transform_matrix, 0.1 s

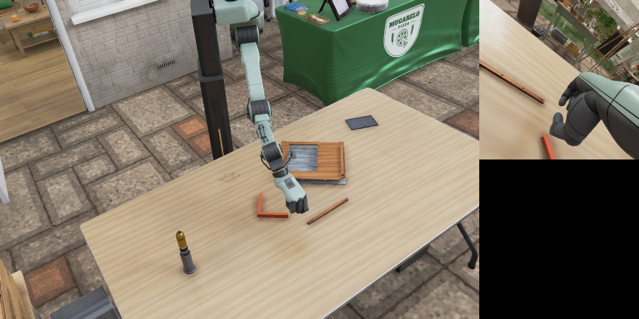R 151 -779 75, 0 0 -100, 43 -90 0, 8, tips 22 37 129, 23 76 131, 8 52 90, -14 48 80. Base. Camera -86 -1970 1331, 2 78 -63, 99 -11 -10
matrix: 0.902 0.432 0.000 0.151 0.432 -0.902 -0.004 -0.779 -0.002 0.003 -1.000 0.075; gripper: 0.008; thumb: 0.022 0.037 0.129; index: 0.023 0.076 0.131; middle: 0.008 0.052 0.090; ring: -0.014 0.048 0.080
base: 0.000 0.000 0.000

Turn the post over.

matrix: 0.882 0.471 0.000 0.171 0.471 -0.882 -0.003 -0.772 -0.002 0.003 -1.000 0.075; thumb: 0.022 0.036 0.129; middle: 0.007 0.052 0.090
base: 0.009 0.000 -0.032
